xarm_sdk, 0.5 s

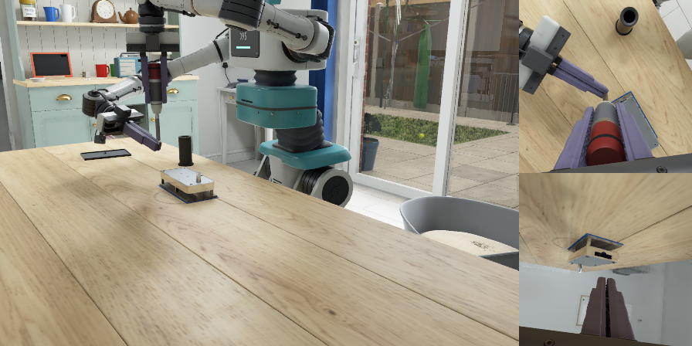R 453 92 854, -47 80 -36, -86 -51 0, 2. L 446 103 979, 0 0 -100, -96 27 0, 31. Base. Camera 763 1348 1112, -43 -87 -26, -90 44 0
right.set_servo_cartesian([452.7, 91.7, 854.2, -179.9, 68.6, -59.4])
right.set_gripper_position(11)
left.set_servo_cartesian([446.3, 103.2, 979.0, 179.9, -0.2, -105.9])
left.set_gripper_position(208)
base.move(0.0, 0.0, 0.0)

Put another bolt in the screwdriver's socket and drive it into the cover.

right.set_servo_cartesian([452.5, 91.8, 855.0, -179.8, 68.8, -59.3])
right.set_gripper_position(0)
left.set_servo_cartesian([444.9, 102.2, 978.6, 180.0, 0.1, -50.3])
left.set_gripper_position(0)
